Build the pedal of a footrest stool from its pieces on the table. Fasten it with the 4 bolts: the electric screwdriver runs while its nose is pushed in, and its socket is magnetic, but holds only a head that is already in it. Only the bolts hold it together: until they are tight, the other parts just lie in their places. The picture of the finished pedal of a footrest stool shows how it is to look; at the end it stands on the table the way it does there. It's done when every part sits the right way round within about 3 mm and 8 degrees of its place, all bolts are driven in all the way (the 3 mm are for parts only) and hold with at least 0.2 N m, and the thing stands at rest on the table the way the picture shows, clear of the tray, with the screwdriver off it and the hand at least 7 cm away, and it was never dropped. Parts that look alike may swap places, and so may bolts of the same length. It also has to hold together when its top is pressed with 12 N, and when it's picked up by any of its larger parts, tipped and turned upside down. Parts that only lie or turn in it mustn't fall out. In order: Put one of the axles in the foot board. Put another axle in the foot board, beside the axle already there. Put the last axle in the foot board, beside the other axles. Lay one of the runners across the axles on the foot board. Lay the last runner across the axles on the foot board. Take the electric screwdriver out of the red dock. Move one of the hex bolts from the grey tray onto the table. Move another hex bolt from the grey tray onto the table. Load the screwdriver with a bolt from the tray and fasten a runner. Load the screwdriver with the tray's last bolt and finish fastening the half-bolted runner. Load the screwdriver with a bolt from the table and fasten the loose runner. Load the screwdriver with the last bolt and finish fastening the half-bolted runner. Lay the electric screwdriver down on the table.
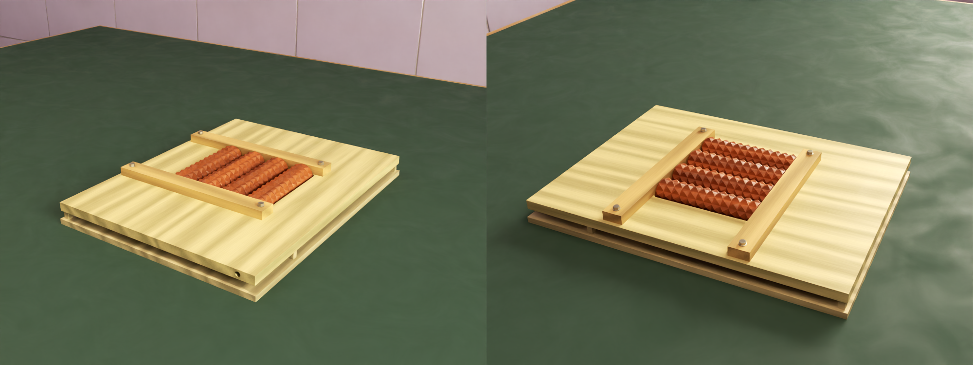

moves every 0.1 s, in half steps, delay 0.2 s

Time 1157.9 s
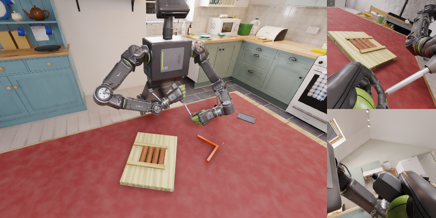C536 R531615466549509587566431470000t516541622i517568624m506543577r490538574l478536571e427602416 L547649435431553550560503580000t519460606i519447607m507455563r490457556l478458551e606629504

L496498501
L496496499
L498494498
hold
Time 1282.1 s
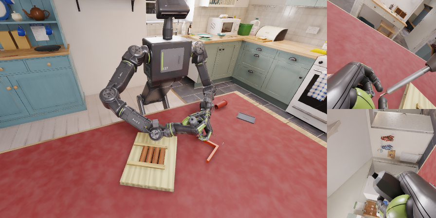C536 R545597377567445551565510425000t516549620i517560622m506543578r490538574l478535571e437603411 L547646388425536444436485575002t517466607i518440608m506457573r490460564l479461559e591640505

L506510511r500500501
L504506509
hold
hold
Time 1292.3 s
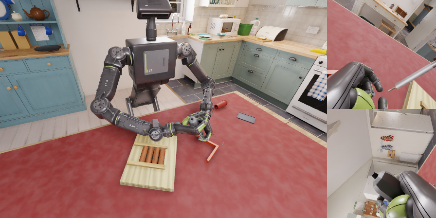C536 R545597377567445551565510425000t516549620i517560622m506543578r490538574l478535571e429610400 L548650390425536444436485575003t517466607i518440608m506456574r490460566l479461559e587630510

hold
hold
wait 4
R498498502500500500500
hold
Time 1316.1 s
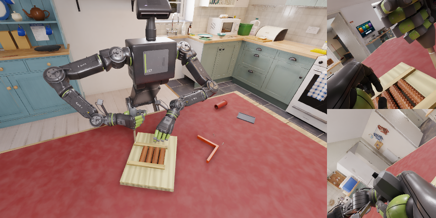C536 R479616402576498565565495424000t516549621i517560623m506543578r490538574l478535570e372583423 L496648382469589467530542586003t517466607i518440608m506456574r490460566l479461559e578616467

R504496503
R503498505
hold
R502500502
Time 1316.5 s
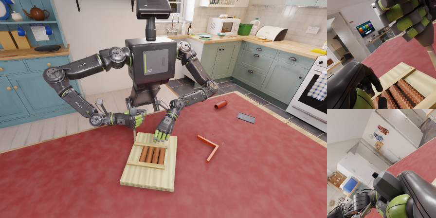C536 R479615402576498565565495424000t516549621i517560623m506543578r490538574l478535570e372583423 L496648382469589467530542586003t517466607i518440608m506456574r490460566l479461559e578616467

hold
hold
R501498504
R501500504
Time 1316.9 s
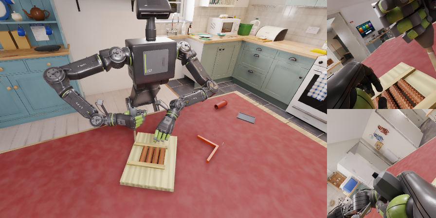C536 R479615402576498565565495424000t516549621i517560623m506543578r490538574l478535570e372583423 L496648382469589467530542586003t517466607i518440608m506456574r490460566l479461559e578616467

hold
hold
hold
hold
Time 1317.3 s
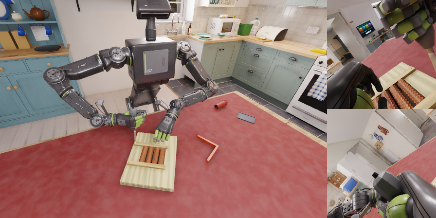C536 R479616402576498565565495424000t516549621i517560623m506543578r490538574l478535570e372583423 L496648382469589467530542586003t517466607i518440608m506456574r490460566l479461559e578616467

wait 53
R500498502
R502500502
R502502502
hold
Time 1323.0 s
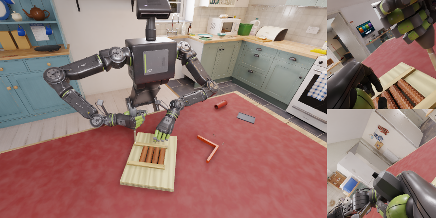C536 R479616402576498565565495424000t516549621i517560623m506543578r490538574l478535571e372583423 L496648382469589467530542586003t517466607i518440608m506456574r490460566l479461559e578616467

R499500504
R499500504
hold
hold
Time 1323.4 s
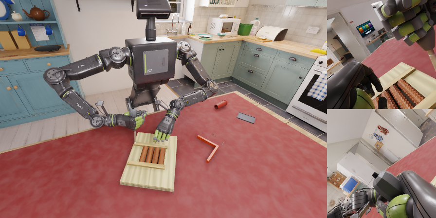C536 R479617402576498565565495424000t516549621i517560623m506543578r490538574l478535571e372584422 L496648382469589467530542586003t517466607i518440608m506456574r490460566l479461559e578616467

hold
hold
hold
hold
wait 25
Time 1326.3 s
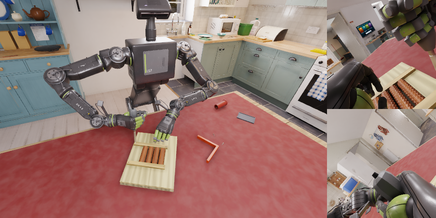C536 R479617402576497565565495424000t516549621i517560623m506543578r490538574l478535571e372584422 L496648382469589467530542586003t517466607i518440608m506456574r490460566l479461559e578616467

hold
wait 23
R502500502
R502506502
R501510504
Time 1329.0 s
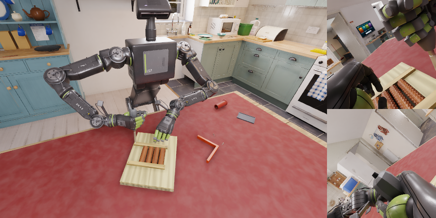C536 R479617402576497565565495424000t516549621i517560623m506543578r490538574l478535571e372584422 L496648382469589467530542586003t517466607i518440608m506456574r490460566l479461559e578616467

R503510505
R504512503
R502512502
hold
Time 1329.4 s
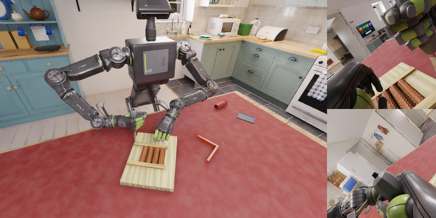C536 R479619402576498566565494425000t516549621i517560623m506543578r490538574l478535570e373585422 L496648382469589467530542586003t517466607i518440608m506456574r490460566l479461559e578616467

R502506502
hold
R500508502
hold
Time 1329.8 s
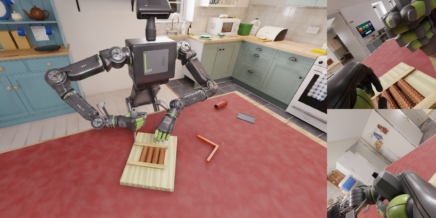C536 R480620402576499566565495425000t516549621i517560623m506543578r490538574l478535571e373585422 L496648382469589467530542586003t517466607i518440608m506456574r490460566l479461559e578616467

hold
hold
hold
R502508502
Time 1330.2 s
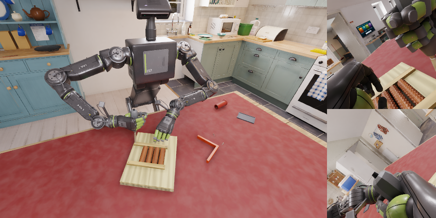C536 R480620402575500566565494425000t516549621i517560623m506543578r490538574l478535571e373585422 L496648382469589467530542586003t517466607i518440608m506456574r490460566l479461559e578616467

hold
R500508502
hold
R500508500
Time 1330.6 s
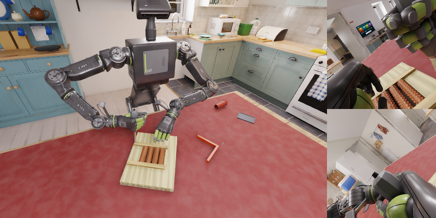C536 R480620402576500566565494425000t516549621i517560623m506543578r490538574l478535571e373585422 L496648382469589467530542586003t517466607i518440608m506456574r490460566l479461559e578616467

hold
hold
hold
hold
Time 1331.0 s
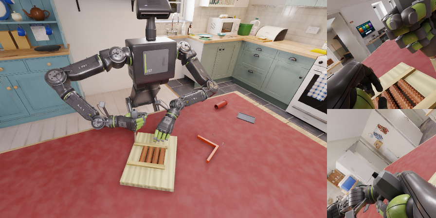C536 R480620402575500566565494425000t516549621i517560623m506543578r490538574l478535571e373585422 L496648382469589467530542586003t517466607i518440608m506456574r490460566l479461559e578616467

R500508502
hold
hold
R500508500
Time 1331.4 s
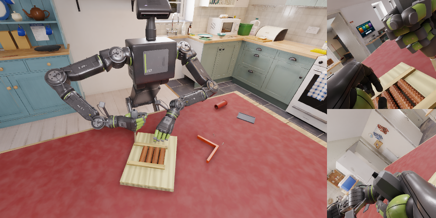C536 R480620402576500566565494425000t516549621i517560623m506543578r490538574l478535571e373585422 L496648382469589467530542586003t517466607i518440608m506456574r490460566l479461559e578616467

hold
hold
R500508502
hold
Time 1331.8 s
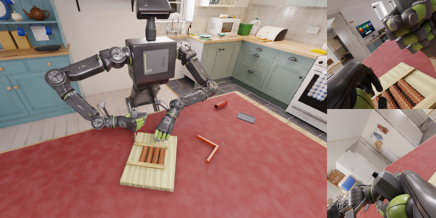C536 R480620402576500566565494425000t516549621i517560623m506543578r490538574l478535571e373585422 L496648382469589467530542586003t517466607i518440608m506456574r490460566l479461559e578616467

hold
R500508500
hold
hold
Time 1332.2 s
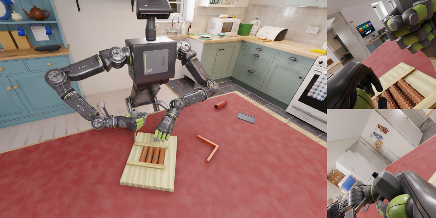C536 R480620402575500566565494425000t516549621i517560623m506543578r490538574l478535571e373585422 L496648382469589467530542586003t517466607i518440608m506456574r490460566l479461559e578616467

R500508502
hold
hold
R500508500
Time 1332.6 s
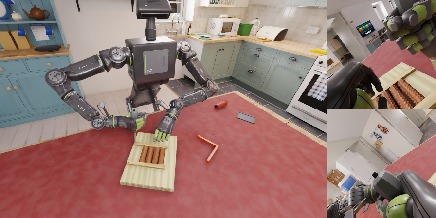C536 R480620402576500566565494425000t516549621i517560623m506543578r490538574l478535571e373586422 L496648382469589467530542586003t517466607i518440608m506456574r490460566l479461559e578616467

hold
hold
R500508502
hold
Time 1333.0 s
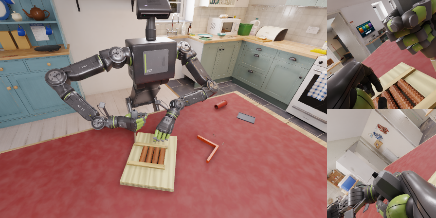C536 R480621402575500566565494425000t516549621i517560623m506543578r490538574l478535571e373586422 L496648382469589467530542586003t517466607i518440608m506456574r490460566l479461559e578616467

hold
R500508500
hold
R500508502
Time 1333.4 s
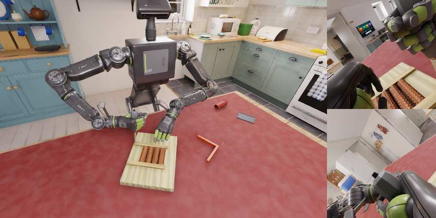C536 R480621402575500566565494425000t516549621i517560623m506543578r490538574l478535571e373586422 L496648382469589467530542586003t517466607i518440608m506456574r490460566l479461559e578616467

hold
hold
R500508500
hold
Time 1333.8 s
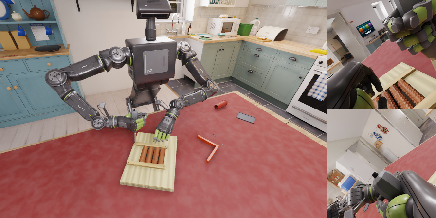C536 R480621402576500566565494425000t516549621i517560623m506543578r490538574l478535571e373586422 L496648382469589467530542586003t517466607i518440608m506456574r490460566l479461559e578616467

hold
R500508502
hold
Rt501511496i500491497
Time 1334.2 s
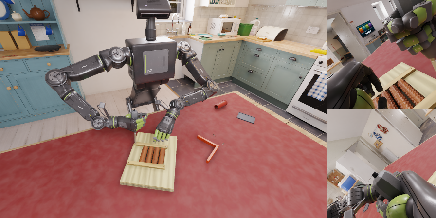C536 R480621402576500566565494425000t516549621i517560623m506543578r490538574l478535571e373586421 L496648382469589467530542586003t517466607i518440608m506456574r490460566l479461559e578616467

R500508500i501491497
hold
Rt502511496i502490497
R500508502
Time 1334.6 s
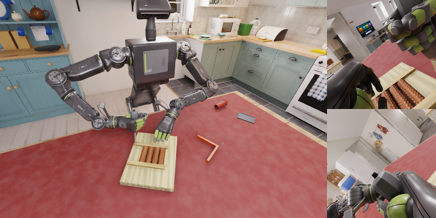C536 R480621402576500565565495425000t515551621i516561623m506543578r490538574l478535571e373586422 L496648382469589467530542586003t517466607i518440608m506456574r490460566l479461559e578616467

Rt502511495
R500510500t502512495i501489497
hold
R500508500i501488496
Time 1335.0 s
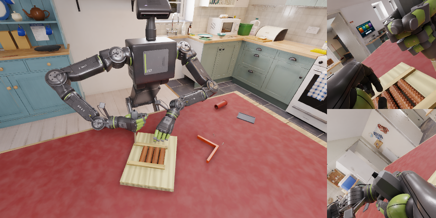C536 R480621402575500566566494425000t516551621i517561624m506543578r490538574l478535570e374586421 L496648382469589467530542586003t517466607i518440608m506456574r490460566l479461559e578616467

Rt501513495
hold
hold
Rt502514494
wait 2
Re493542525
hold
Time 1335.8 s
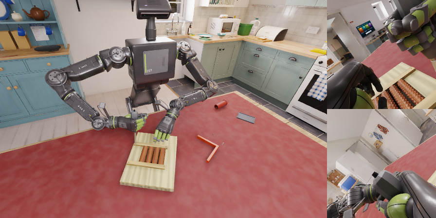C536 R480621402575500566565494425000t515550622i516560624m506543578r490538574l478535570e374586421 L496648382469589467530542586003t517466607i518440608m506456574r490460566l479461559e578616467

R498508502
hold
hold
hold
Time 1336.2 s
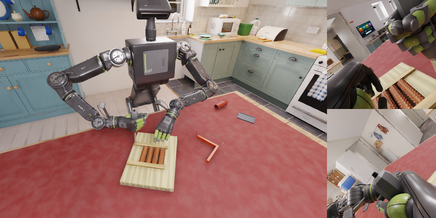C536 R480621402575500566566494425000t515550622i516560624m506543578r490538574l478535570e372590425 L496648382469589467530542586003t517466607i518440608m506456574r490460566l479461559e578616467

hold
hold
hold
hold
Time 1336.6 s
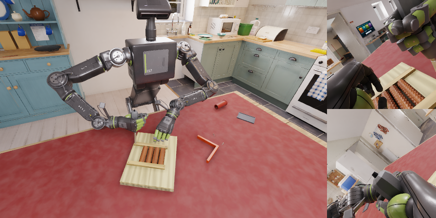C536 R480621402575500566566494425000t515550622i516560624m506543578r490538574l478535570e372590425 L496648382469589467530542586003t517466607i518440608m506456574r490460566l479461559e578616467

hold
hold
hold
hold
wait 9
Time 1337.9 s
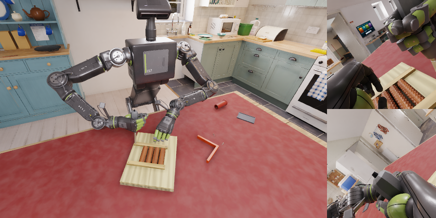C536 R480621402575500566566494425000t515550622i516560624m506543578r490538574l478535570e372590425 L496648382469589467530542586003t517466607i518440608m506456574r490460566l479461559e578616467

hold
hold
hold
hold
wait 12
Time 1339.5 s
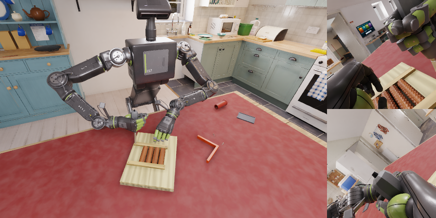C536 R480621402575500566566494425000t515550622i516560624m506543578r490538574l478535570e372590425 L496648382469589467530542586003t517466607i518440608m506456574r490460566l479461559e578616467

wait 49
R498502500
R498496498
R498490498
R496484497
